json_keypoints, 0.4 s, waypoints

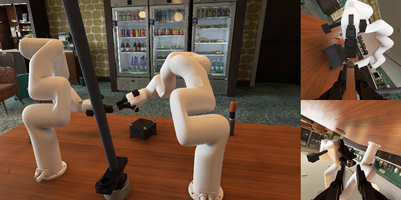R 479 141 169, -55 79 -26, -70 -61 -37, 26. L 441 208 153, 0 -100 -4, -45 -3 89, 17. Camera -569 -264 582, 92 20 -33, 21 -98 -2
{"right": {"points": [545.1, 46.2, 200.6, 494.5, 155.0, 177.8, 462.7, 127.1, 160.8]}, "left": {"points": [440.7, 327.7, 157.3, 432.7, 207.1, 169.4, 449.1, 208.3, 136.5]}}

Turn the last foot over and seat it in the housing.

{"right": {"points": [545.3, 45.8, 200.8, 494.8, 154.7, 177.9, 462.9, 126.8, 160.9]}, "left": {"points": [444.1, 317.4, 158.3, 439.1, 197.0, 167.6, 451.3, 197.7, 143.3]}}
